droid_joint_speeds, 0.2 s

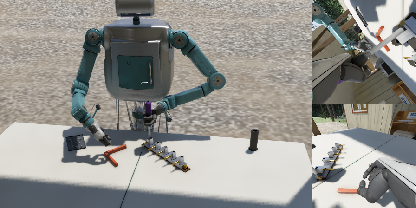R joints 23 18 -26 82 60 -67 4, 435 -79 837, -42 49 -77, 87 45 -19, 2, tips 18 35 106, 18 59 108, 7 44 74. L joints 14 48 -73 118 -81 -42 27, 388 118 932, 99 11 -11, -11 99 -7, 0, tips 35 -63 103, 20 -36 69, 5 -37 67. Torso joints 379. Base. Camera 2022 437 1841, -89 -15 -43, -16 99 -2

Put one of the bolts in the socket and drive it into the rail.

[0.00, 0.00, 0.00, 0.00, 0.00, 0.00, 0.00, 0.98, 0.000, 0.000, 0.000, 0.000, 0.000, 0.000, 0.000, 0.000, 0.000, -0.01, 0.03, 0.00, 0.01, -0.02, 0.00, 0.03, 1.00, 0.000, 0.000, 0.000, 0.000, 0.000, 0.000, 0.000, 0.000, 0.000, 0.000, 0.000, 0.000, 0.00]
